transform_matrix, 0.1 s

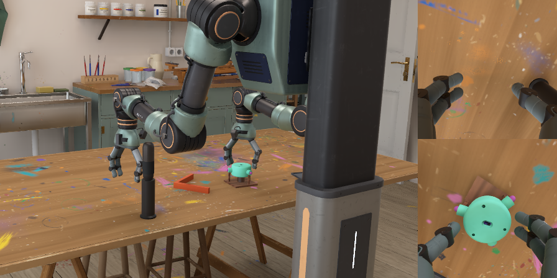R 529 -224 74, 1 1 -100, 89 45 1, 77, tips 0 -48 146, 12 46 147, -12 47 146. L 530 227 93, 1 1 -100, -95 -30 -1, 69, tips 0 44 145, 12 -42 146, -12 -42 147. Base. Camera -908 937 553, 80 -56 -21, -57 -82 3
right matrix: -0.451 0.892 0.009 0.529 0.892 0.451 0.008 -0.224 0.003 0.011 -1.000 0.074; gripper: 0.077; thumb: 0.000 -0.048 0.146; index: 0.012 0.046 0.147; middle: -0.012 0.047 0.146
left matrix: 0.301 -0.954 0.007 0.530 -0.954 -0.301 0.012 0.227 -0.010 -0.010 -1.000 0.093; gripper: 0.069; thumb: 0.000 0.044 0.145; index: 0.012 -0.042 0.146; middle: -0.012 -0.042 0.147
base: 0.000 0.000 0.000

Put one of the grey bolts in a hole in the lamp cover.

right matrix: -0.452 0.892 0.008 0.529 0.892 0.452 0.008 -0.224 0.003 0.010 -1.000 0.086; gripper: 0.078; thumb: 0.000 -0.048 0.145; index: 0.012 0.047 0.147
left index: 0.012 -0.043 0.146
